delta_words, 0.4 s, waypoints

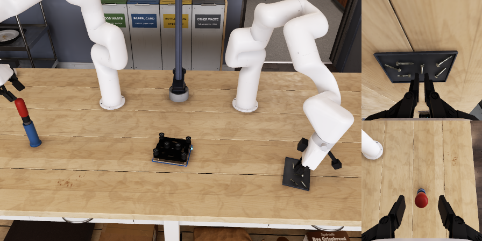R -631 666 1007, 50 86 -3, -4 -1 -100, 65. L 440 888 819, -25 97 9, -35 -1 -94, 10. Camera 936, 0 63 78, 100 1 0

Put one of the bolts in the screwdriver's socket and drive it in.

R right 2 down 75 away 1 L right 0
